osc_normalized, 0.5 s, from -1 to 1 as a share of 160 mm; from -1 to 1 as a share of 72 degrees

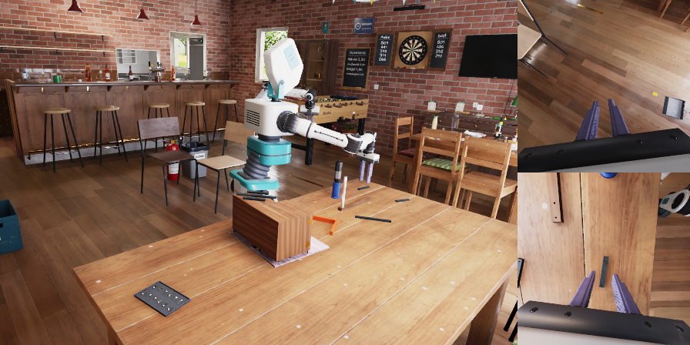R 545 -280 817, 0 0 -100, -10 99 0, 40. L 526 307 1029, 26 34 -91, 79 -61 0, 22. Base. Camera -932 -1778 1457, 44 85 -30, 89 -45 4

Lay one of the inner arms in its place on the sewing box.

[0.006, 0.005, -0.232, -0.003, -0.004, 0.000, 0.59, 0.000, 0.000, 0.000, 0.000, 0.000, 0.000, 0.65, 0.000, 0.000, 0.000]
